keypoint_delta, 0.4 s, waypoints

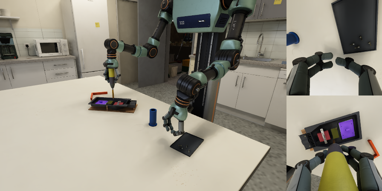R -208 277 1036, -3 100 -1, -93 -2 36, 27, tips 0 -22 145, 12 24 146, -12 21 146. L 124 401 609, -22 97 11, 47 20 -86, 5, tips 0 11 129, 12 -11 131, -12 -10 131. Base. Camera 1221, 0 35 94, 100 0 0

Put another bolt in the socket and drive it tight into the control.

R500498500487501505514501495t500525489i500478492m500483493 L515495489514502473533509489t500499500i500500500m500500500 B500500500
